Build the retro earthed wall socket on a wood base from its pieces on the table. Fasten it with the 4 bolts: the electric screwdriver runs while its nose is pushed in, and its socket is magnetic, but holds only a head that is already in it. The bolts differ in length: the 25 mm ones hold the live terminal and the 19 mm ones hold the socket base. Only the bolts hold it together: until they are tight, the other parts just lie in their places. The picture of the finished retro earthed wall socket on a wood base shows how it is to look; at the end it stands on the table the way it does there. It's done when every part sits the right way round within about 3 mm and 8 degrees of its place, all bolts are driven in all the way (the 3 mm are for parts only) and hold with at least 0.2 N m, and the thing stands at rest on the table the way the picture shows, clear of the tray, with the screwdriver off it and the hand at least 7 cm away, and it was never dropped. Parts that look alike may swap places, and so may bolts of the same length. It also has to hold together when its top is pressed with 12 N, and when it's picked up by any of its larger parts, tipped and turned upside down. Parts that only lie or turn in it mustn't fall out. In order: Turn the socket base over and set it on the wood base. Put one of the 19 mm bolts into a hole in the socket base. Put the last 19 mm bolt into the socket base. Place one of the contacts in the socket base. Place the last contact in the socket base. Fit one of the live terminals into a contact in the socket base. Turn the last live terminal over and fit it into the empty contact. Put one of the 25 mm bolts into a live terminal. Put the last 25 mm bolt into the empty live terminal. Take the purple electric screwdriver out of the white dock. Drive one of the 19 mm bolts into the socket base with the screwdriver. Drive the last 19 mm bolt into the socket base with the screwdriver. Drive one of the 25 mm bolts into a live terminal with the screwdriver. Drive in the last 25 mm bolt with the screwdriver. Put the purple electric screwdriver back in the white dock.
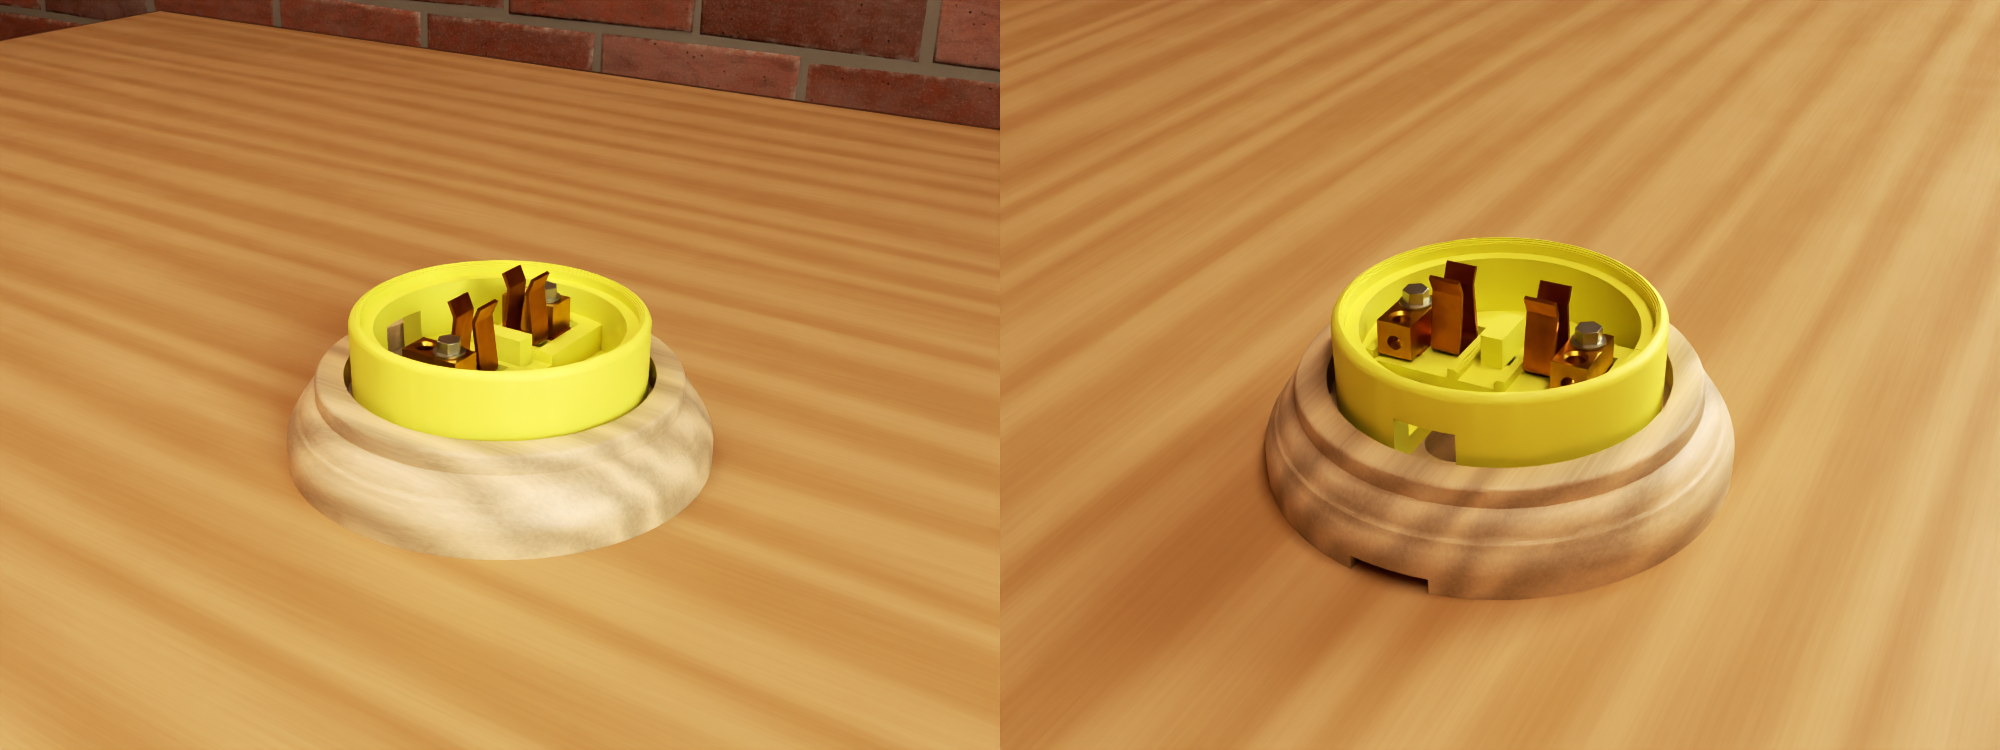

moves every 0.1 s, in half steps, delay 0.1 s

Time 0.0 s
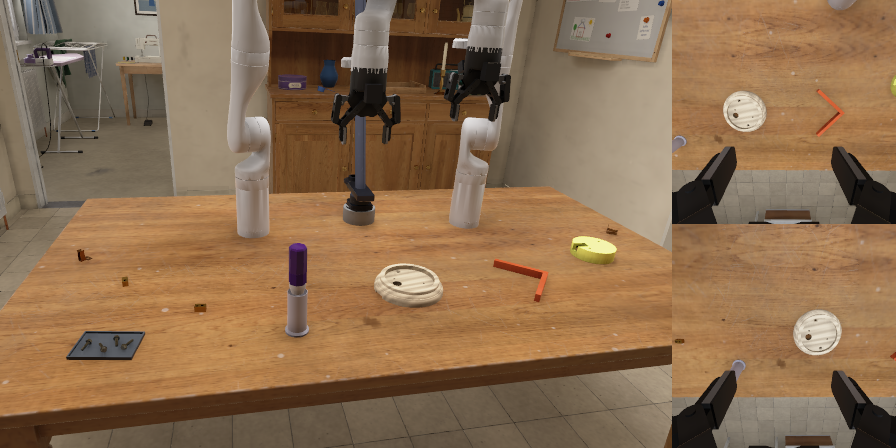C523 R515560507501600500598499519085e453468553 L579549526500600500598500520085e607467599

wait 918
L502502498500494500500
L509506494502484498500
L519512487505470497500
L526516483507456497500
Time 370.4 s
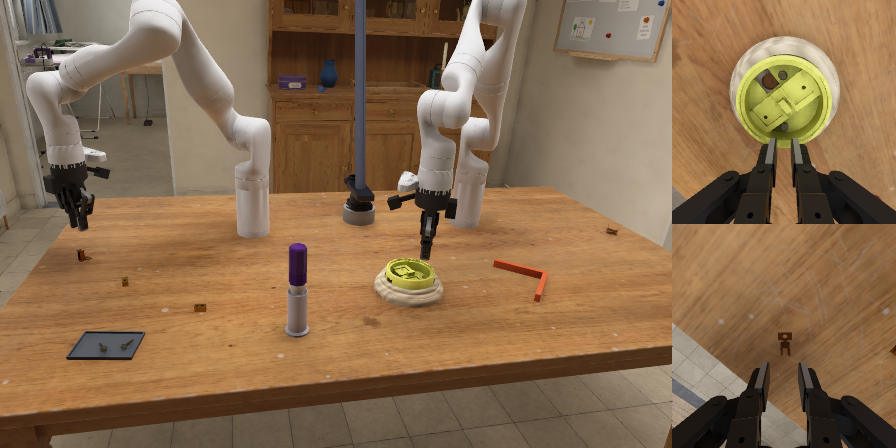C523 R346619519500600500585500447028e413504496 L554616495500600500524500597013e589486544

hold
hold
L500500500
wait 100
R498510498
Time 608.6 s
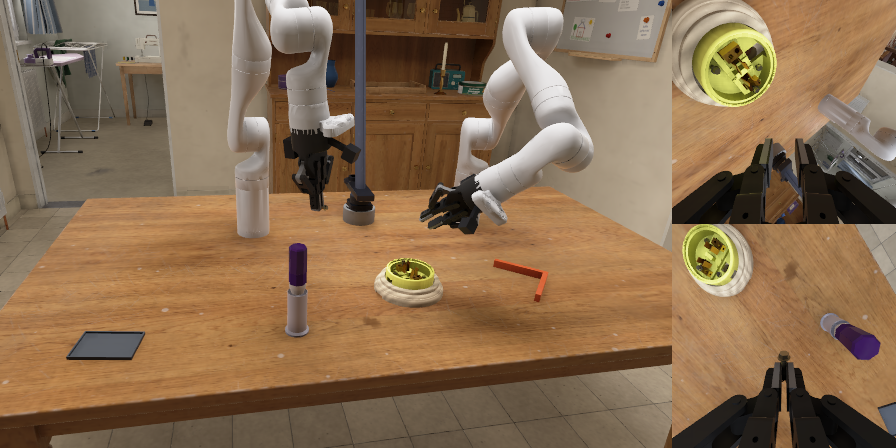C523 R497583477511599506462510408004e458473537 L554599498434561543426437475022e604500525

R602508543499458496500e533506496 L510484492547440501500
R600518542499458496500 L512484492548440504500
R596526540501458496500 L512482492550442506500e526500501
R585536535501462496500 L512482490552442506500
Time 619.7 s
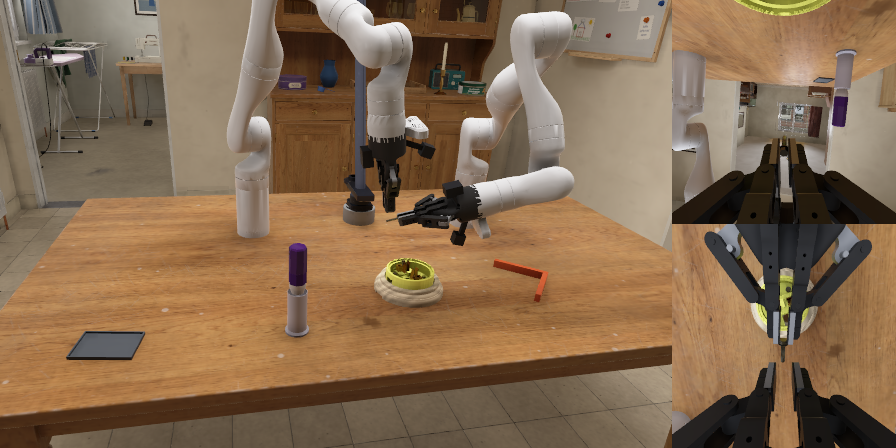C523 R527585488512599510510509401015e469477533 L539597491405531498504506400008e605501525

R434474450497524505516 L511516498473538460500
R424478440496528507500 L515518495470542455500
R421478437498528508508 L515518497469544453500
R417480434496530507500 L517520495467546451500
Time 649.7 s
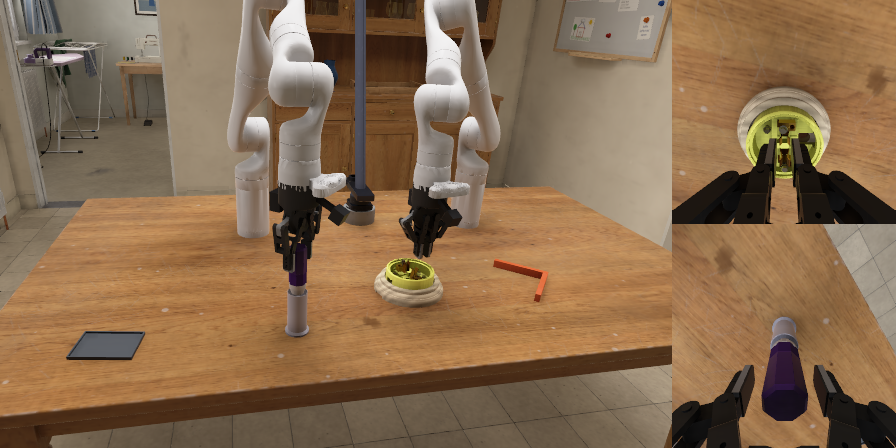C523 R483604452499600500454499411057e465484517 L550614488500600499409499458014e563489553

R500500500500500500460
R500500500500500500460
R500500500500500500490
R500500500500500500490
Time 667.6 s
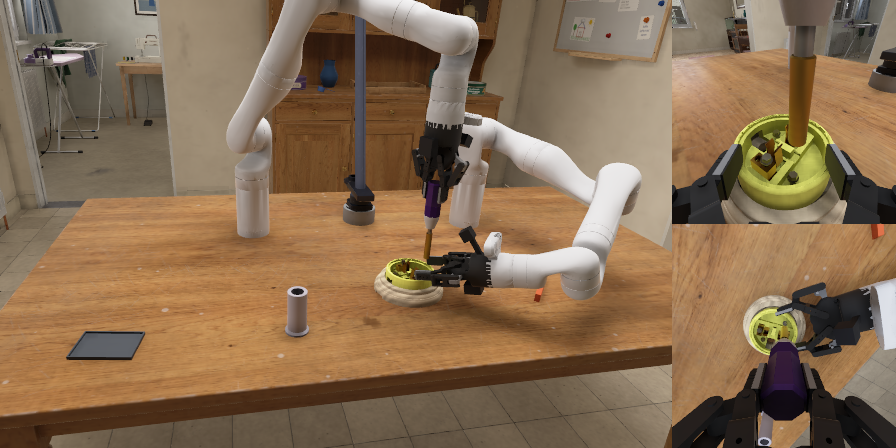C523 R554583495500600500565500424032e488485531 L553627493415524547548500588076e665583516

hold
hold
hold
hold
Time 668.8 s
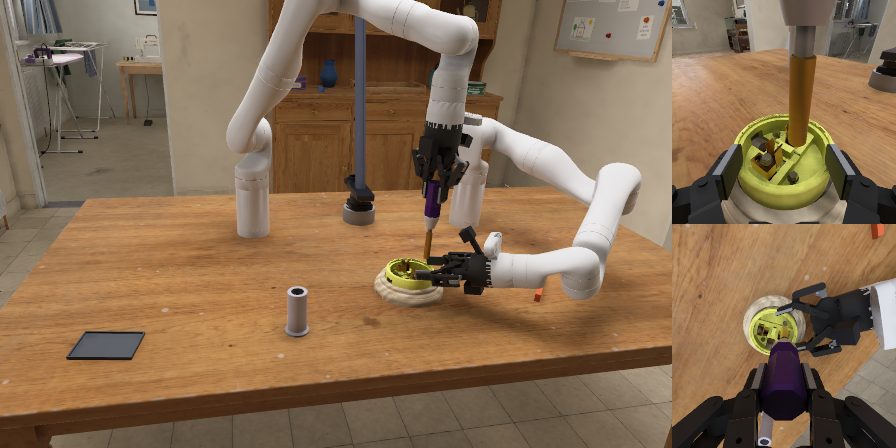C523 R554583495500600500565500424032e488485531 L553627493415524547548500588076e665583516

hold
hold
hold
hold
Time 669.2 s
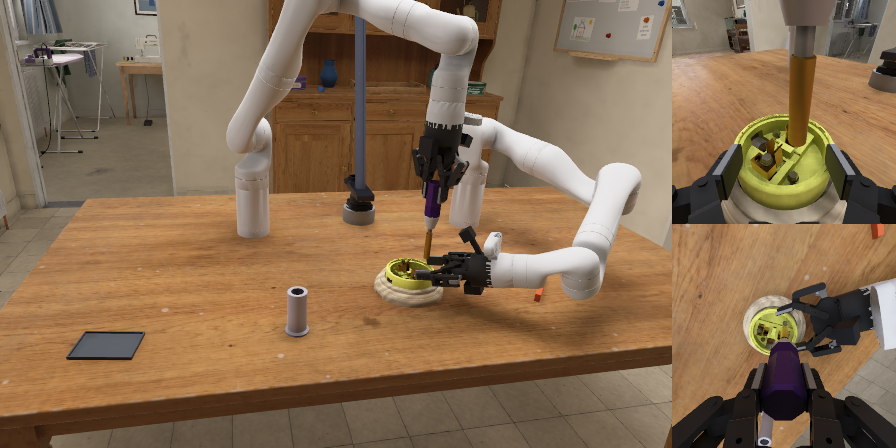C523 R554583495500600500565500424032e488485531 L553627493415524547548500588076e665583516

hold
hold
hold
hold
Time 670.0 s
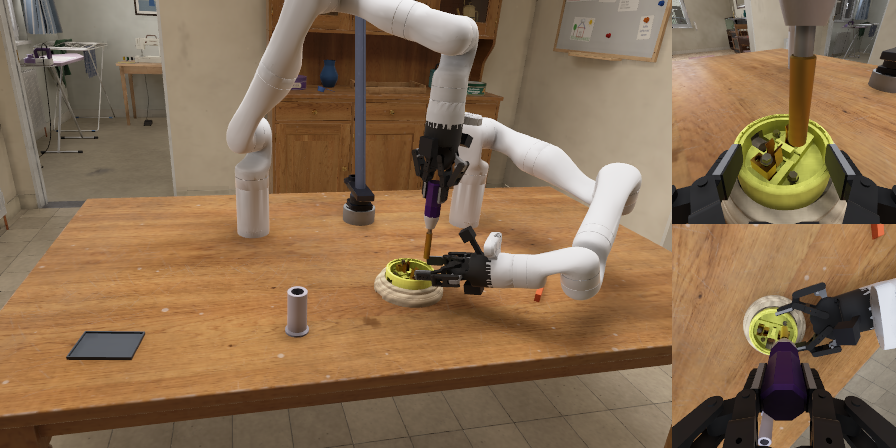C523 R554583495500600500565500424032e488485531 L553627493415524547548500588076e665583516

R500524498
R498538498
R498542498
R500534498
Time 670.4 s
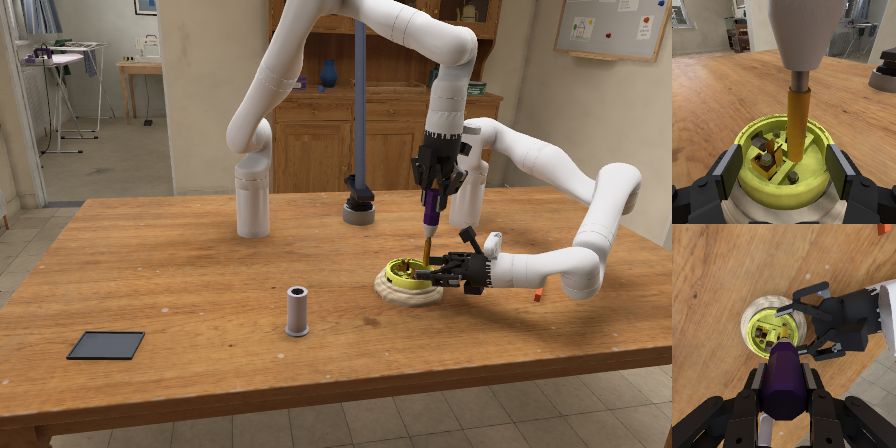C523 R554590494500600500565500424032e489486529 L553627493415524547548500588076e665583516

R498524500
R500512500
R500510500
hold
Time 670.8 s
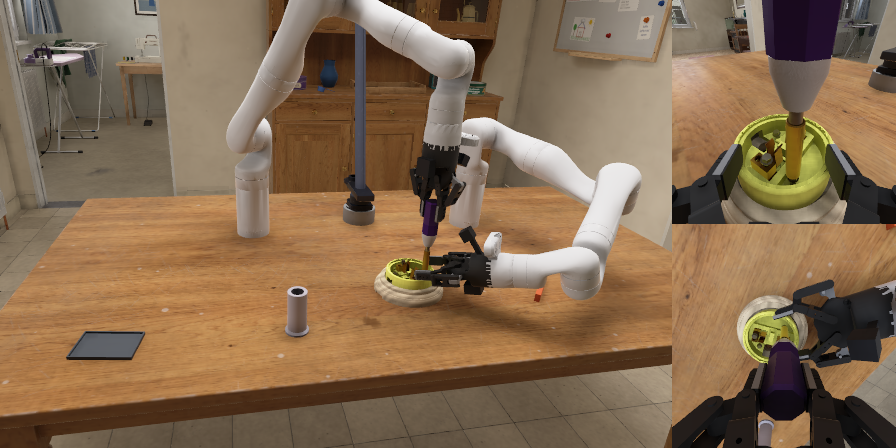C523 R554595494500600500565500424032e490487529 L553627493415524547548500588076e665583516

R500500500
R500500502
hold
R500500500
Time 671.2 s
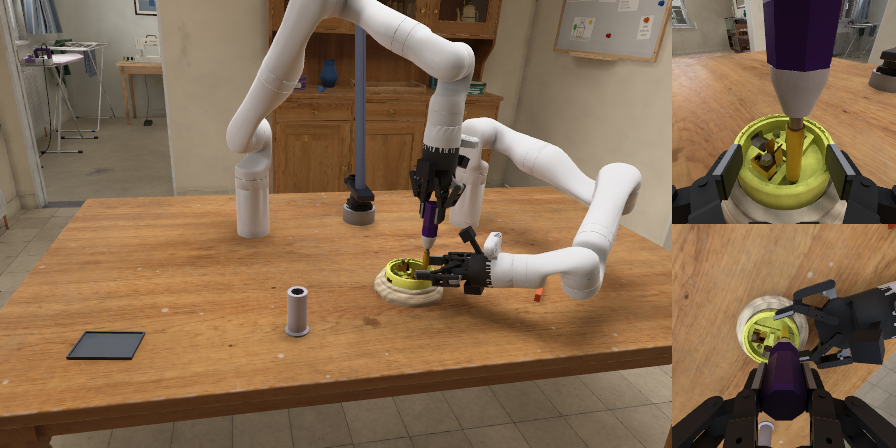C523 R554595494500600500565500424032e490487529 L553627493415524547548500588076e665583516

hold
R500502500
R500504500
R500506502
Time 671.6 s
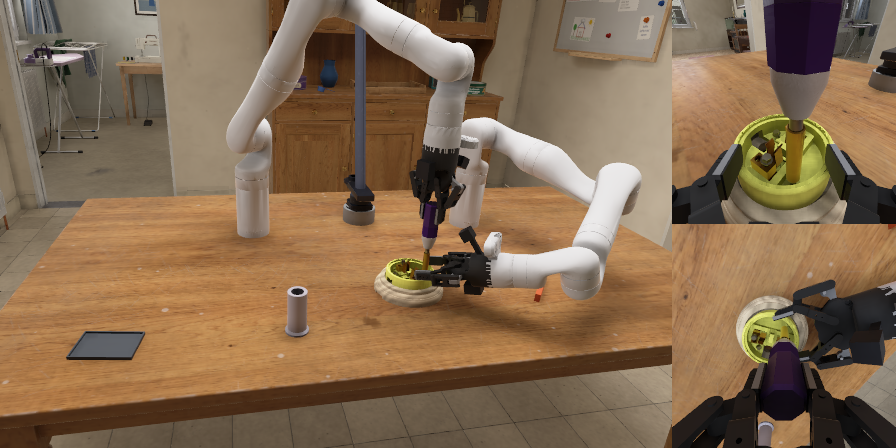C523 R554596494500600500565500424032e490487529 L553627494415524547548500588076e665583516

R498506502
R498508500
R498510500
hold
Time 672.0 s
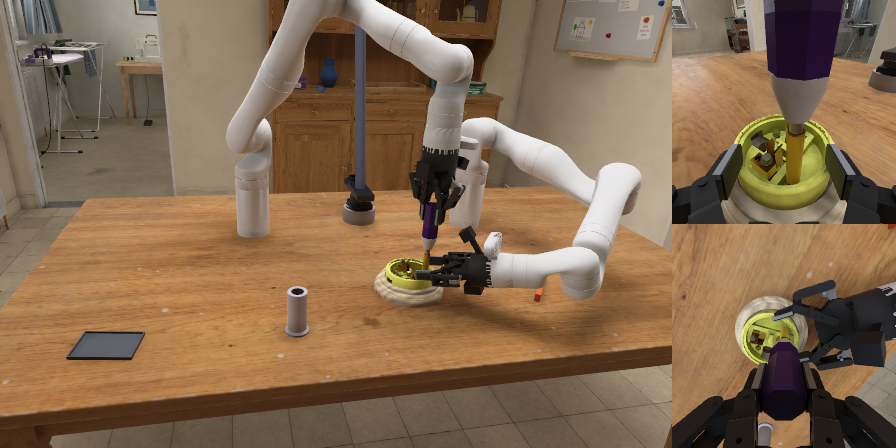C523 R554596494500600500565500424032e490487528 L553627494415524547548500588076e665583516

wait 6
R500510500
hold
R500512500
R500512502
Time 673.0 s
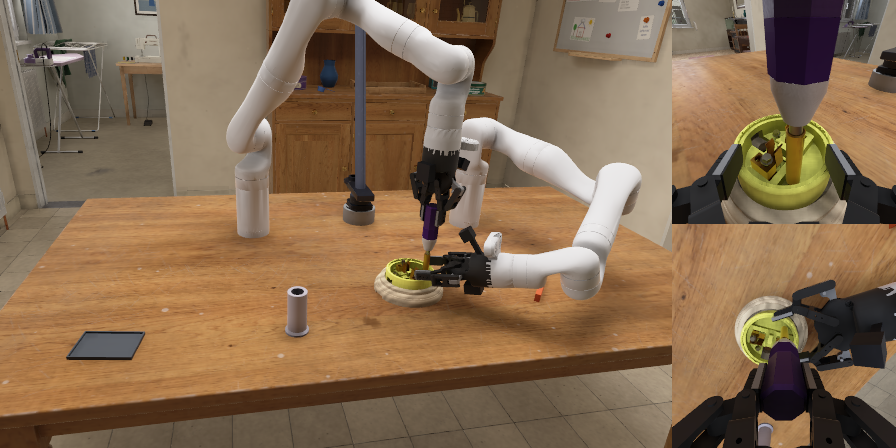C523 R554596494500600499565500424032e490487528 L553627493415524547548500588076e665583516

R502512502
R502512502
hold
R500512500
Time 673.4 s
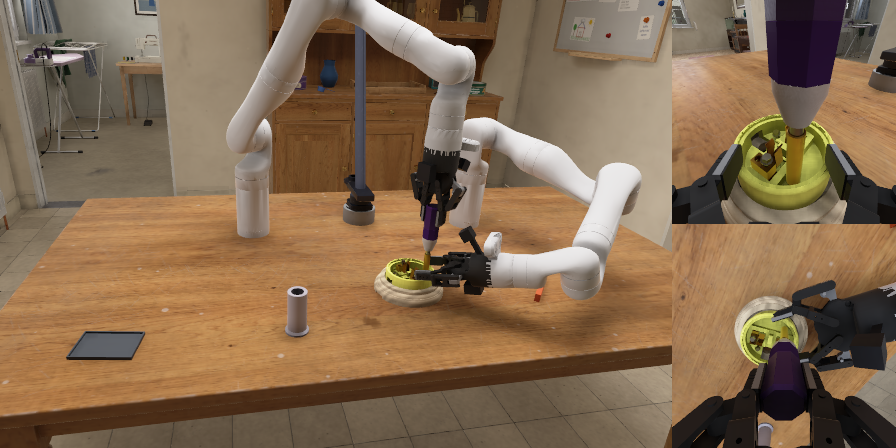C523 R554597494499600499565500424032e491488528 L553627494415524547548500588076e665583516

R500512502
R500514502
hold
R500512500
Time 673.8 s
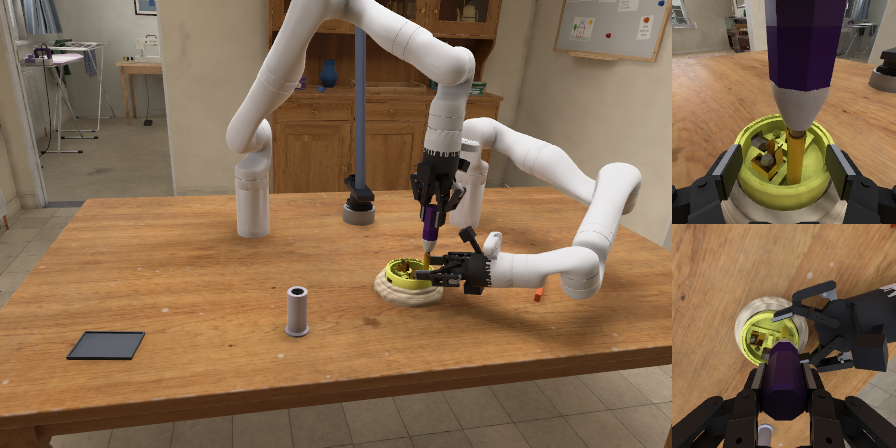C523 R554597494499600500565500424032e491488528 L553627494415524547548500588076e665583516

hold
hold
R500512500
hold
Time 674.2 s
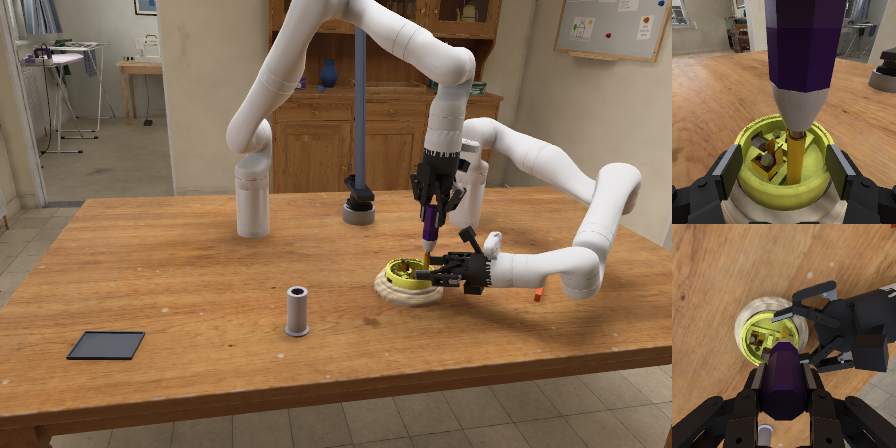C523 R554597494499600500565500424032e491488528 L553627494415524547548500588076e665583516

R500514500
hold
hold
hold
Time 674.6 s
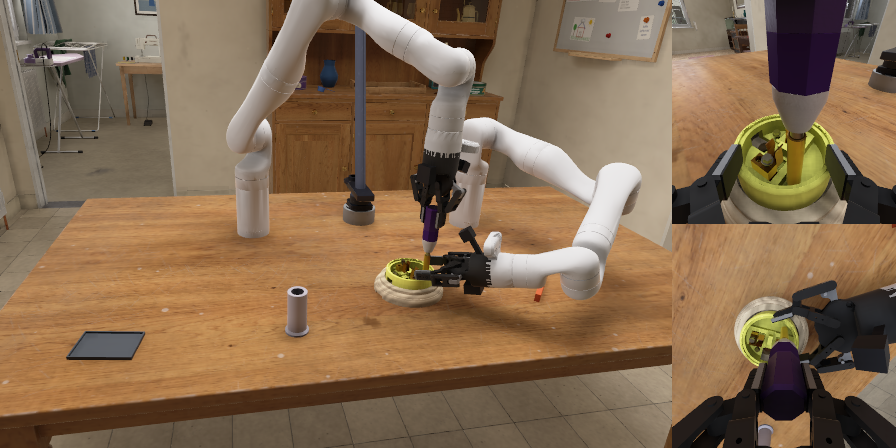C523 R554598494499600500565500424032e491488528 L553627494415524547548500588076e665583516

hold
R500514502
hold
R498514502
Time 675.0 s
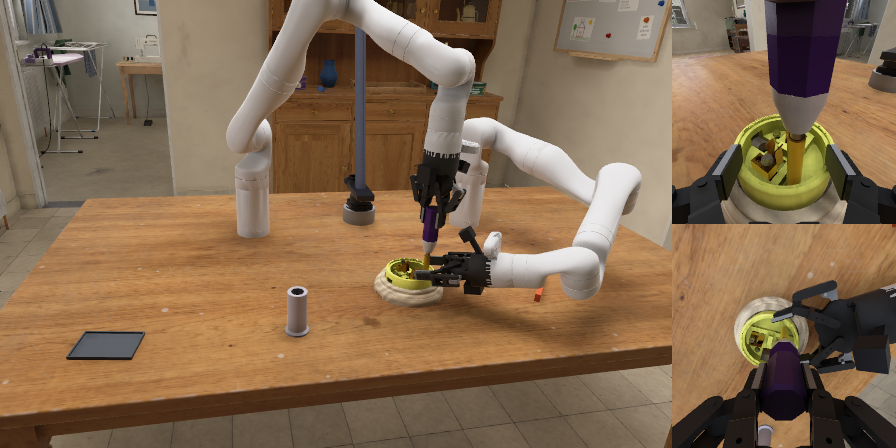C523 R554598494499600500565500424032e491488528 L553627494415524547548500588076e665583516

hold
R500514500
hold
hold
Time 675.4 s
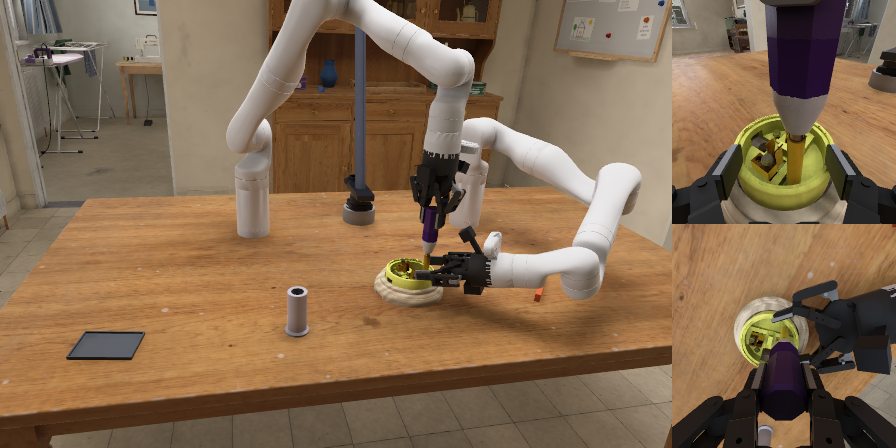C523 R554598494499600500565500424032e491488528 L553627494415524547548500588076e665583516

hold
hold
hold
hold
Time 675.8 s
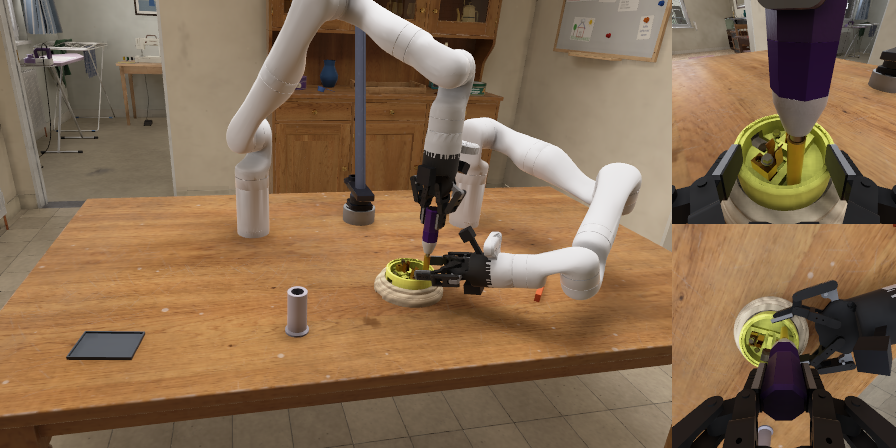C523 R554598494499600500565500424032e491488528 L553627494415524547548500588076e665583516

hold
hold
hold
hold
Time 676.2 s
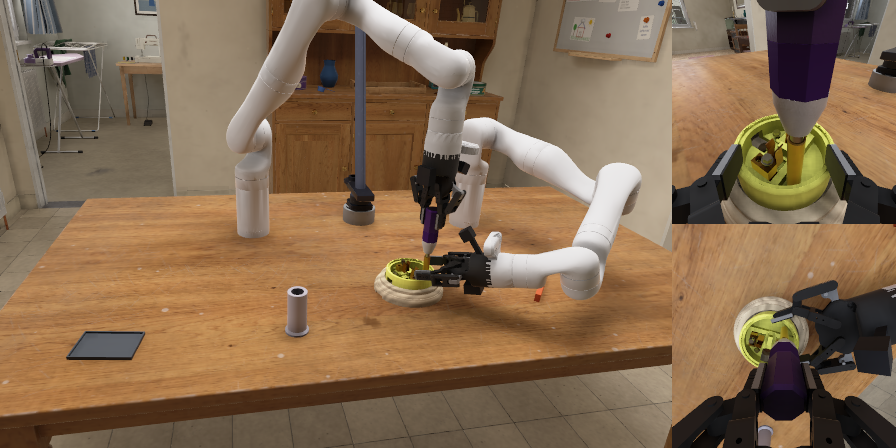C523 R554598494499600500565500424032e491488528 L553627494415524547548500588076e665583516

hold
hold
hold
R500510500500500500500
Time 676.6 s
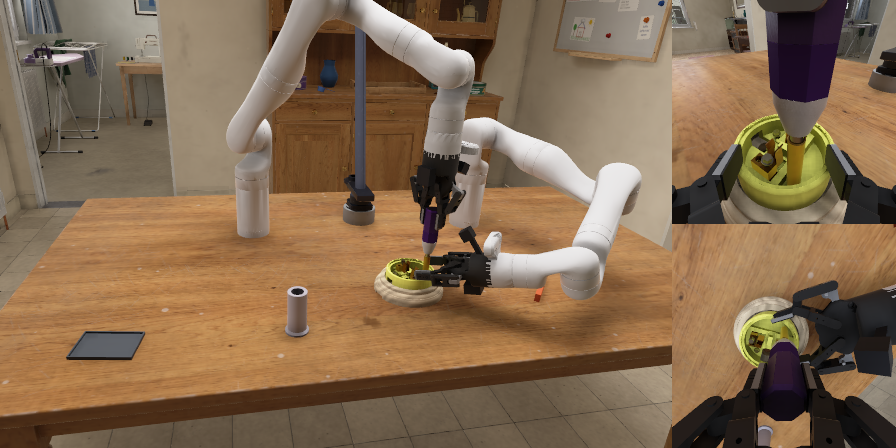C523 R554598494499600500565500424032e491488528 L553627494415524547548500588076e665583516

hold
hold
hold
hold
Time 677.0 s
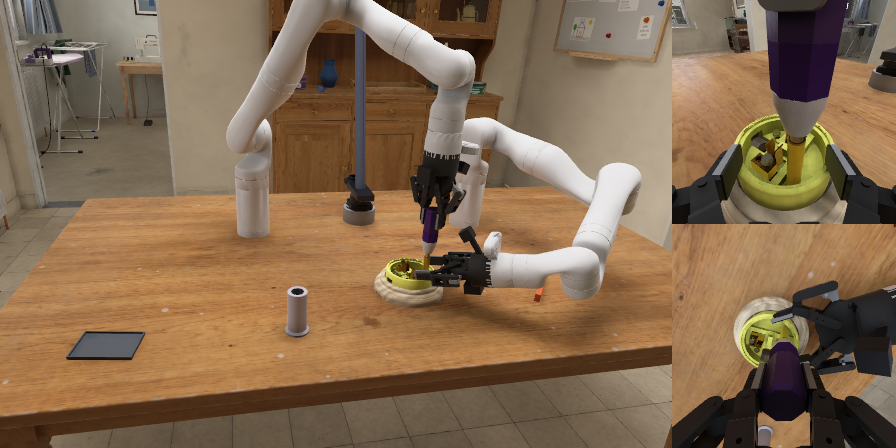C523 R554598494499600500565500424032e491488528 L553627494415524547548500588076e665583516

hold
R498508500
R498502500
R498494500
R498490500
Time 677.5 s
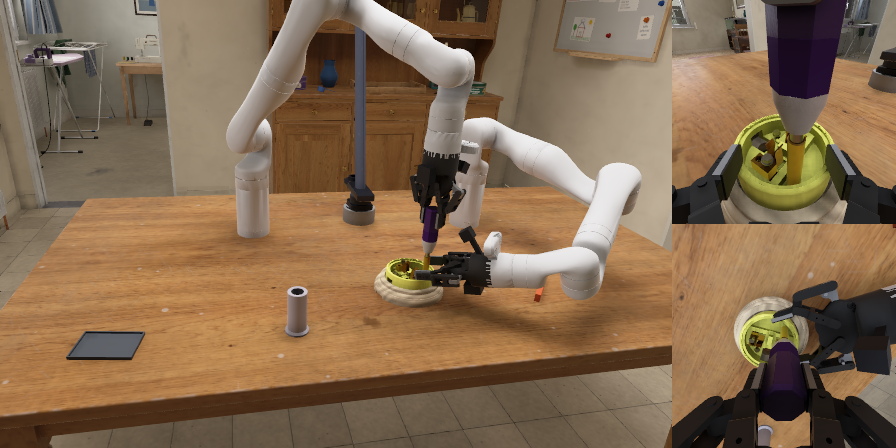C523 R554598494499600500565500424032e491488528 L553627494415524547548500588076e665583516

R498480500
R500462500
R500446500
R498440502
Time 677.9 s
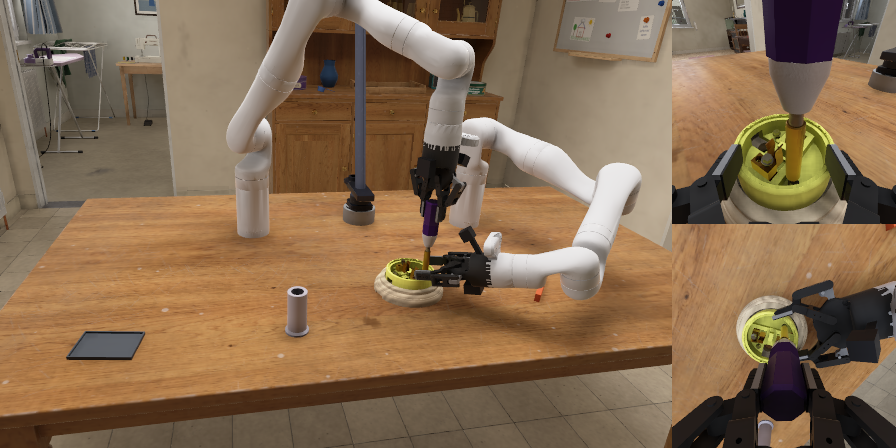C523 R554591494499600500565500424032e489486529 L553627494415524547548500588076e665583516

R487438504
R468458506
R449486510
R441500511
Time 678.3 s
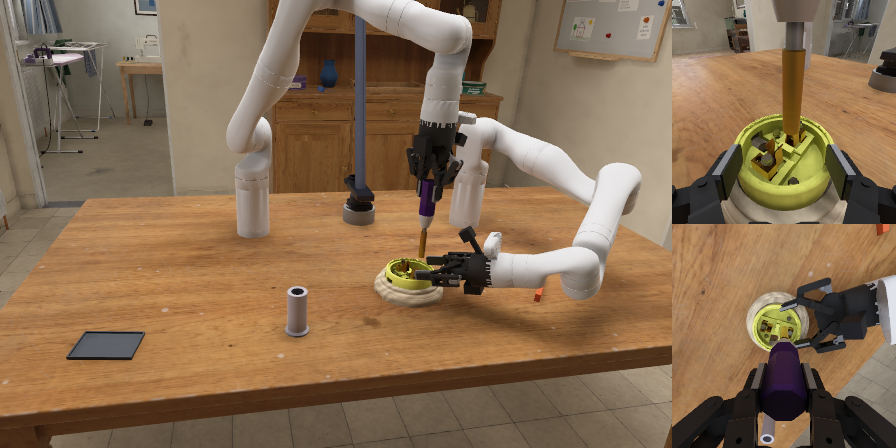C523 R546583496499600500565500424032e483482532 L553627494415524547548500588076e665583516

R445496511
R453498509 L500516500
R466498507
R481498504
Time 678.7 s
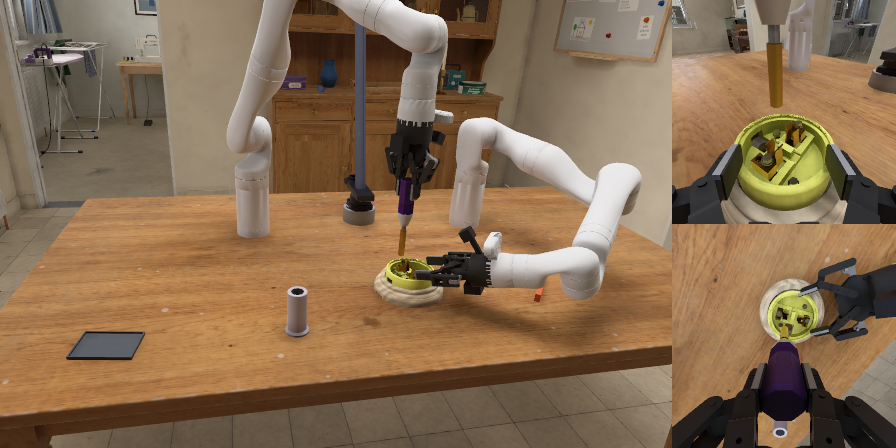C523 R538583498500600500565500424032e475478536 L553627494415524547548500588076e665583516

hold
hold
hold
hold
hold
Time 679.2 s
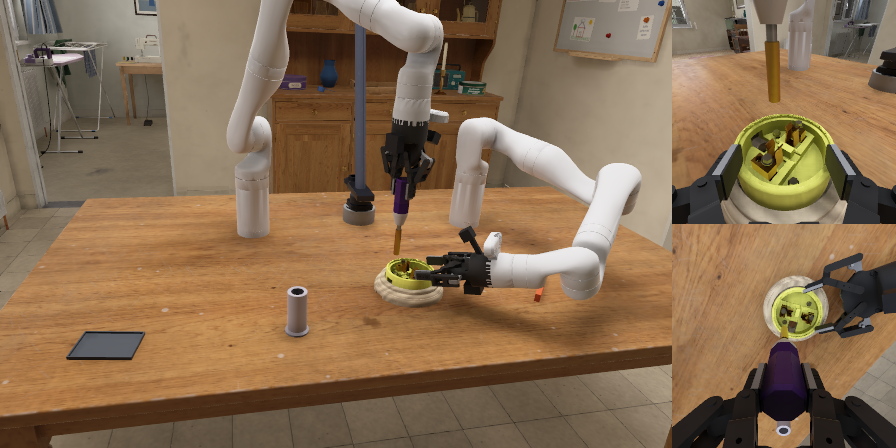C523 R537583498499600500565500424032e475477536 L553627494415524547548500588076e665583516

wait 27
R500506500
R500522500
R500536500
R500542502
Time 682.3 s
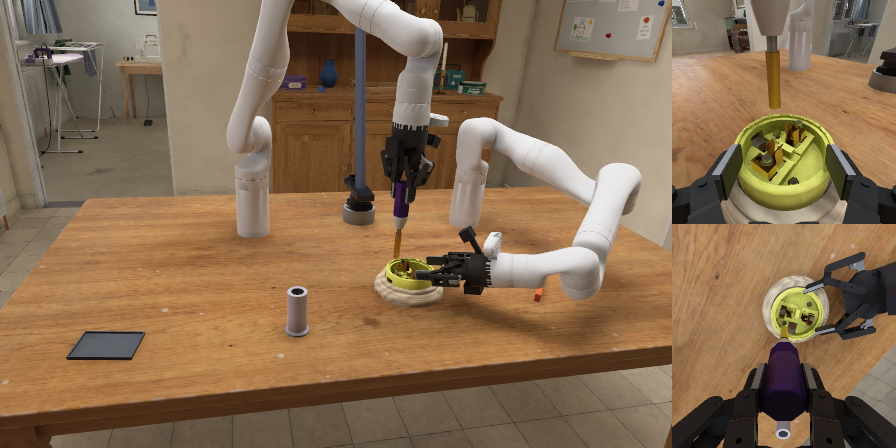C523 R537588498499600500565500424032e476478535 L553627494415524547548500588076e665583516

R502536500e513506498
R502526500
R500516500
R500510500
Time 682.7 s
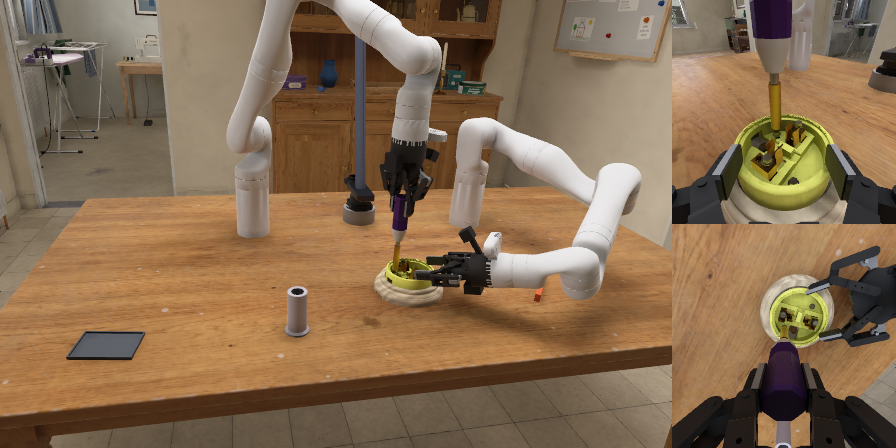C523 R537594498499600500565500424032e478479534 L553627494415524547548500588076e665583516

R500506502
R500502500
hold
hold
hold
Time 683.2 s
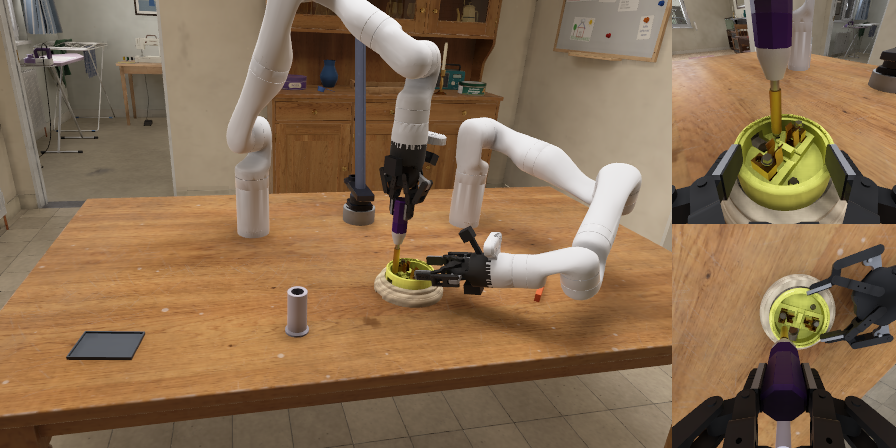C523 R537595498499600500565500424032e478479534 L553627494415524547548500588076e665583516

R500500500
hold
R500502500
R500506500
R500508500
R500512500
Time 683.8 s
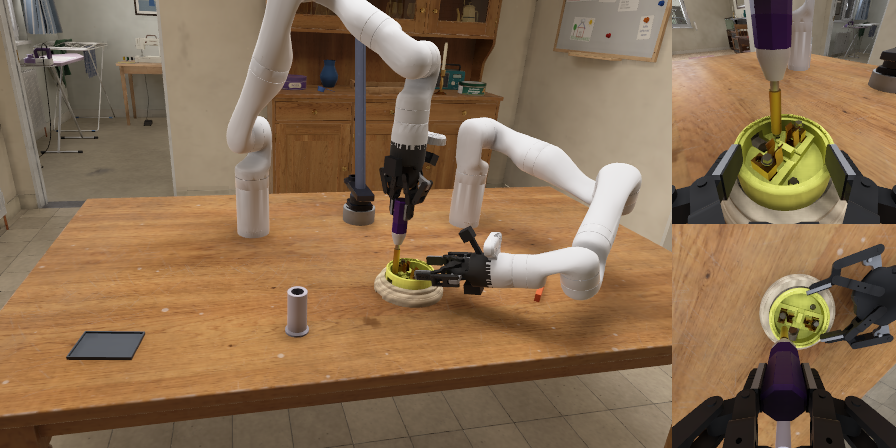C523 R537595498499600500565500424032e479480534 L553627494415524547548500588076e665583516

R500512500
R500512500
hold
hold
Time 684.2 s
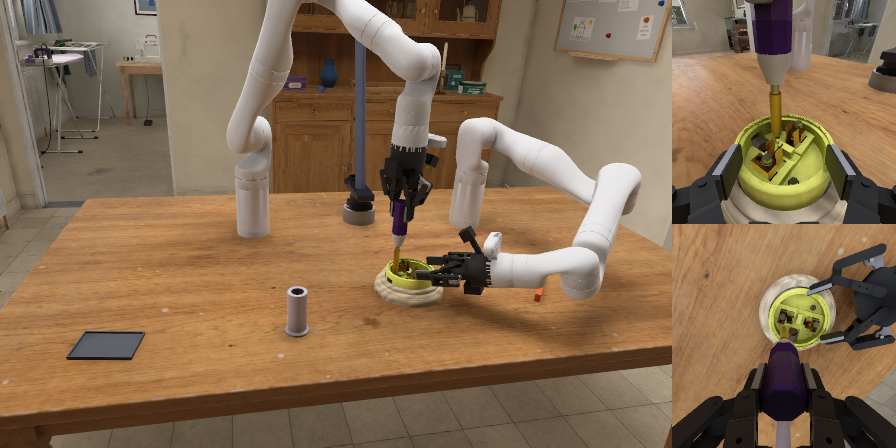C523 R537596498500600500565500424032e479480533 L553627494415524547548500588076e665583516

hold
hold
hold
R500508502
hold
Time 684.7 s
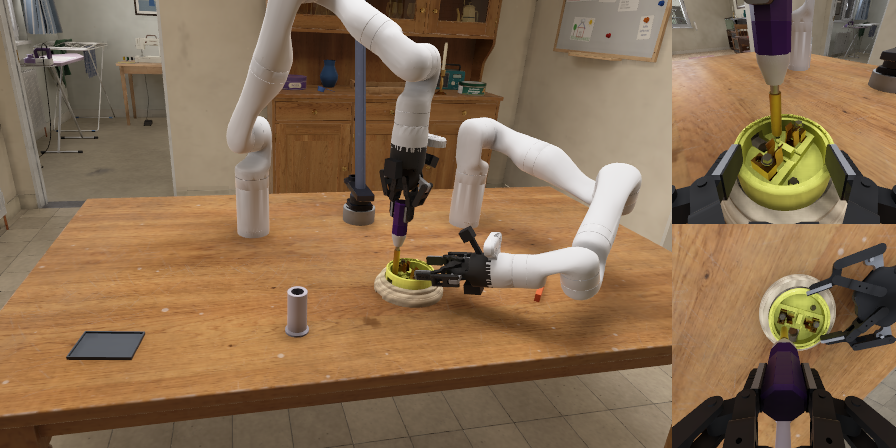C523 R538596498499600500565500424032e479480533 L553627494415524547548500588076e665583516

R499510504
hold
R500512502
R500510502
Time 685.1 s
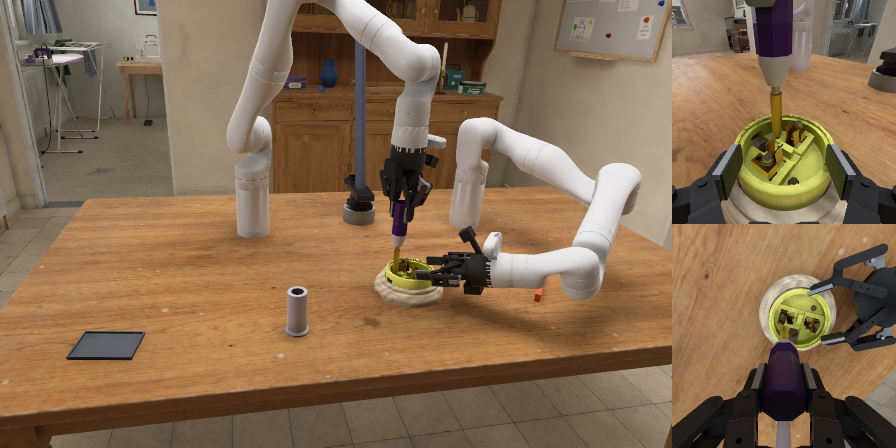C523 R538597498499600499565500424032e479480534 L553627494415524547548500588076e665583516

R500510502
hold
R499512504
hold
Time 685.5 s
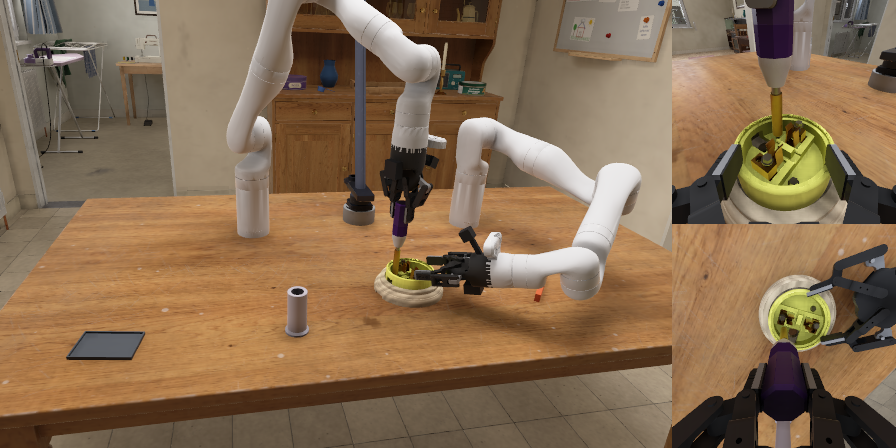C523 R538597498499600499565500424032e479480534 L552627494415524547548500588076e665583516

hold
R498512502
hold
R498512502
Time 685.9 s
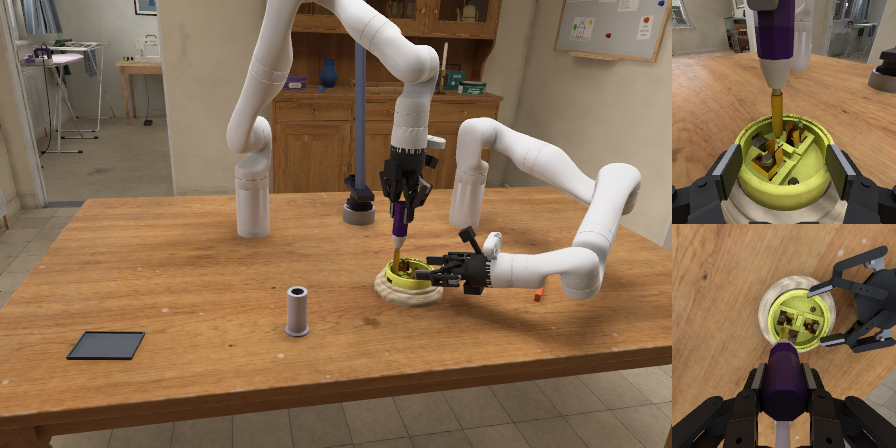C523 R538597498500600500565500424032e479480533 L552627494415524547548500588076e665583516

hold
R498514502
R496512499
hold
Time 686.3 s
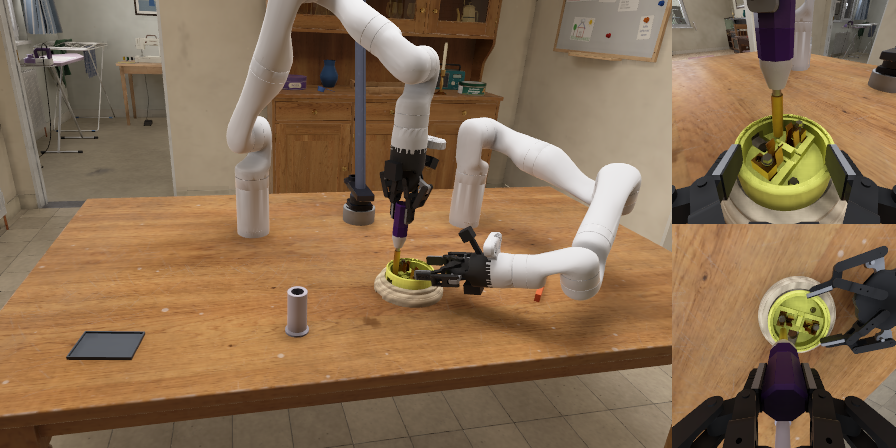C523 R538597498500600500565500424032e479480533 L552627494415524547548500588076e665583516

R498512502
hold
R496514499
hold
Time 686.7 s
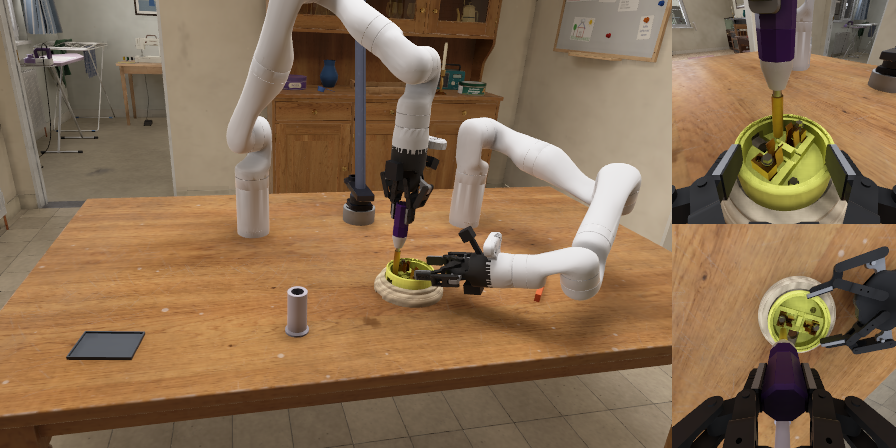C523 R538598498501600500565500424032e479480533 L552627494415524547548500588076e665583516

hold
R498512502
R496514501 L500514500
R494514501
